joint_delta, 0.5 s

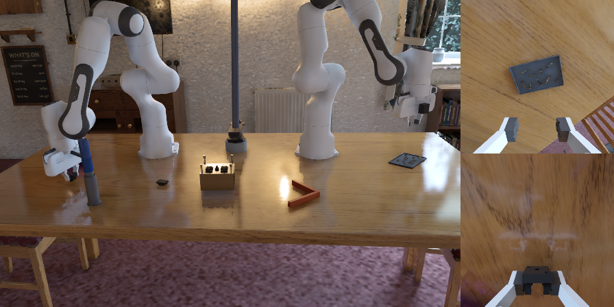R joints 2 24 -31 146 51 23 -154, 397 -600 33, 2 10 -99, 98 -21 0, 28. L joints -42 -15 -39 161 -18 32 -28, 143 719 166, 0 0 -100, -59 81 0, 46. Camera 1678 177 585, -93 -12 -34, -11 99 -4

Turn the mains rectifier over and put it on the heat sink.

R714579414550437318693473 L501501500500501501499500
